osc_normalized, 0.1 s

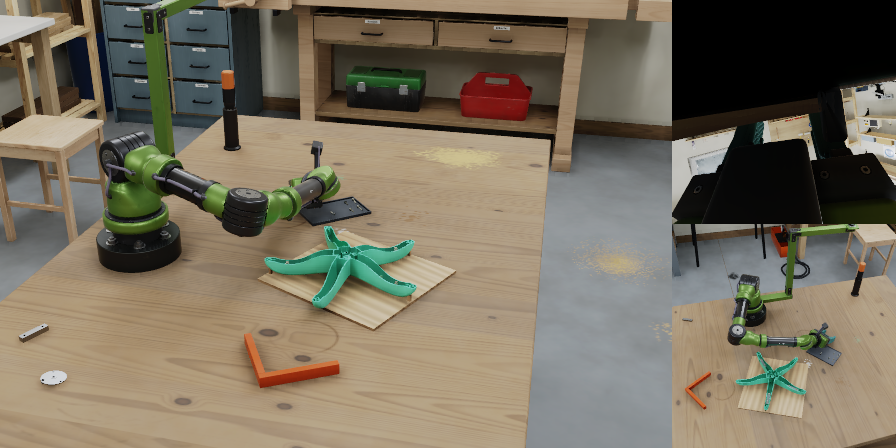R 252 348 20, -44 77 -47, -87 -50 0, 51. Camera 789 -1380 809, -23 87 -44, 97 25 -1

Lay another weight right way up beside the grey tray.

[0.000, 0.000, 0.000, 0.000, 0.000, 0.000, -0.32]
